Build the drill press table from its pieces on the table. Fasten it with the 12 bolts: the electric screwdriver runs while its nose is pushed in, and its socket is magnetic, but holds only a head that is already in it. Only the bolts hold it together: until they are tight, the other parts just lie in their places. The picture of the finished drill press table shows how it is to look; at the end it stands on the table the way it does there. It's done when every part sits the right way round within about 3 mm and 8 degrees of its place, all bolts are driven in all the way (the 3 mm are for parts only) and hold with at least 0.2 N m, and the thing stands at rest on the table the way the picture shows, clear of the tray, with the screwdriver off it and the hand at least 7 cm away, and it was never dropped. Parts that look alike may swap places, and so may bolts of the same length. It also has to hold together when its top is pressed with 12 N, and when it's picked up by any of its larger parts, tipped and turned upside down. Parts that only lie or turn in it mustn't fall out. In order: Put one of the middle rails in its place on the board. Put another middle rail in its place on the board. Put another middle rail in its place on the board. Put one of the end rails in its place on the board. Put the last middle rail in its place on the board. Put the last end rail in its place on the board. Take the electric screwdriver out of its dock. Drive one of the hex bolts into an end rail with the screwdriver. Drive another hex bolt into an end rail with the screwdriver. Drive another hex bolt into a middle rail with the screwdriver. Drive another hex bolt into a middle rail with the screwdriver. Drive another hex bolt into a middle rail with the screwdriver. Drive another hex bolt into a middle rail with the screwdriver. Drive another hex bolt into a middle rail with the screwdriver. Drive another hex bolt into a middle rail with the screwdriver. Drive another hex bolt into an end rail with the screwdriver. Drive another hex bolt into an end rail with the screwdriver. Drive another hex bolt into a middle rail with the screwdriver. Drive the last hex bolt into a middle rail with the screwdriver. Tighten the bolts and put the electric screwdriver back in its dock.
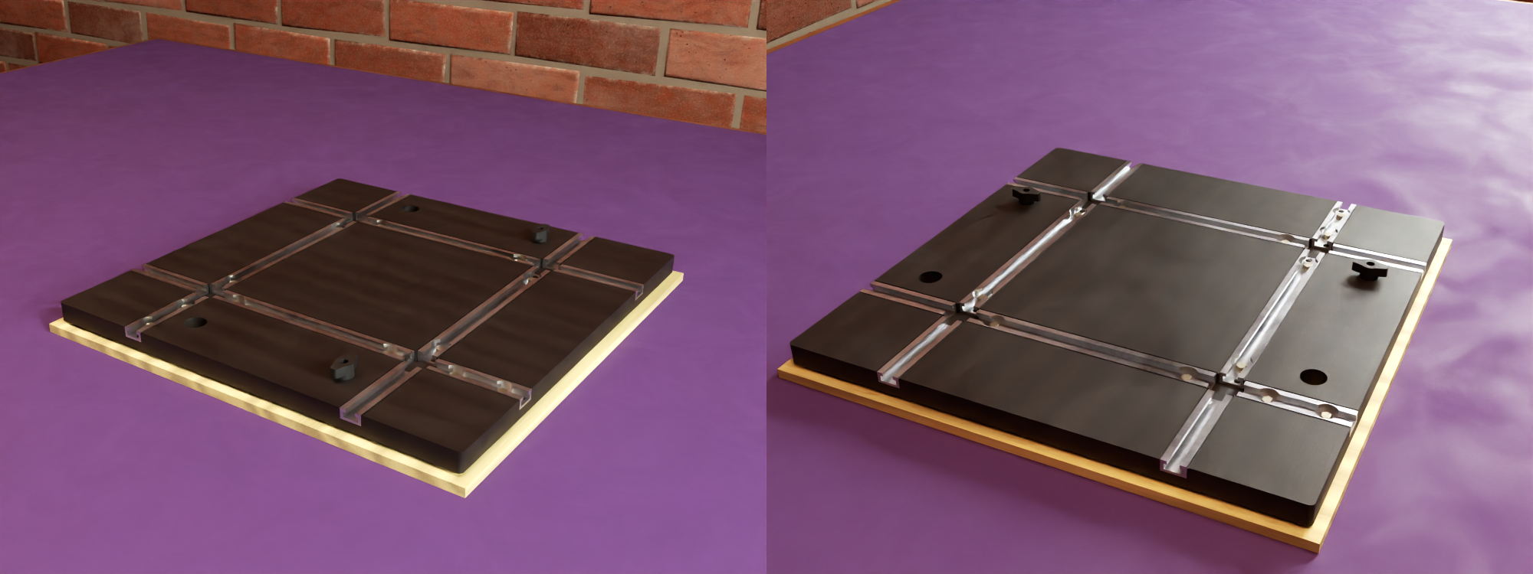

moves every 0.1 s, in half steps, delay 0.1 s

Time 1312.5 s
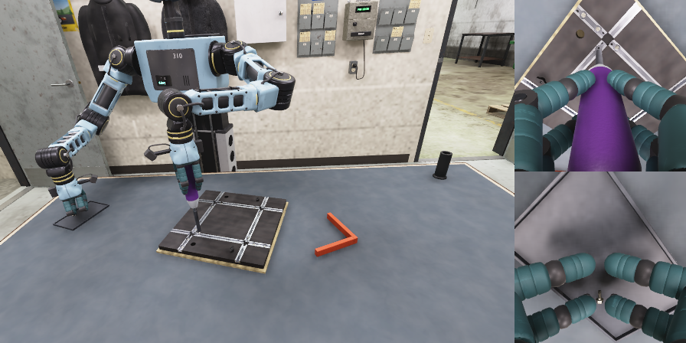C527 R339634447505600505549502413005t519489609i519511609m481511609r481489609e331572522 L451590408500600500456500590008t519513630i519488629m481490629r481511629e514537452

Li503519490m503517491r503482491
Li503519490m503517491r503482491
Li503519490m503517491r503482491
Li503519490m503517491r503482491
Li503519490m503517491r503482491
Li503519490m503517491r503482491
Lt499489495i503519490m503517491r503482490
Li503519490m503517491r503482490
Li503519491m503517492r503482491
Li503519491m503517492r503482491
Li503519491m503517492r503482491
Li503519490m503517491r503482491
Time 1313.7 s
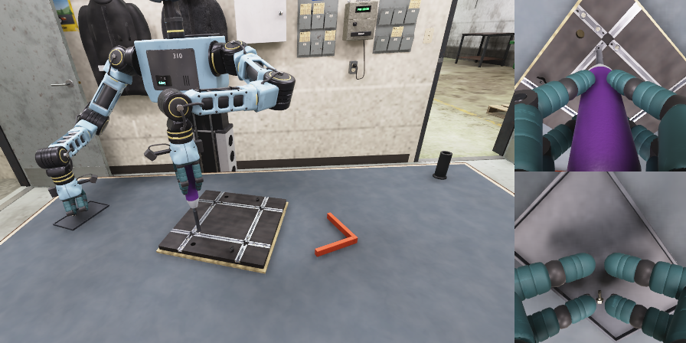C527 R339634447505600505549502413005t519489609i519511609m481511609r481489609e331572522 L451590408500600500456500590008t519513630i519488629m481490629r481511629e514537452

Li503519490m503517491r503482491
Li503519490m503517491r503482491
Li503519490m503517491r503482491
Li503519490m503517491r503482491
Li503519490m503517491r503482491
Li503519490m503517491r503482491
Li503519490m503517491r503482491
Li503519490m503517491r503482491
Li503519490m503517491r503482491
Li503519490m503517491r503482491
Li503519490m503517491r503482491
